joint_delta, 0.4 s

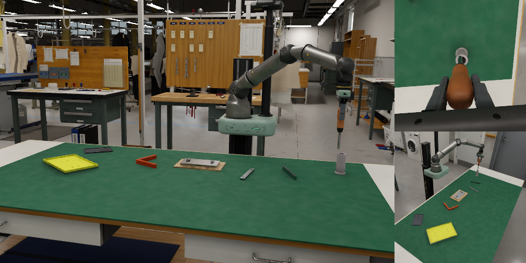R joints -62 52 -25 55 20 76 -49, 469 521 264, 1 0 -100, -100 0 -1, 34. Torso joints 540. Base. Camera 2296 301 532, -95 -23 -20, -24 97 1

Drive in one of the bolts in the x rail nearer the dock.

R528410498653479440430466 B500500500
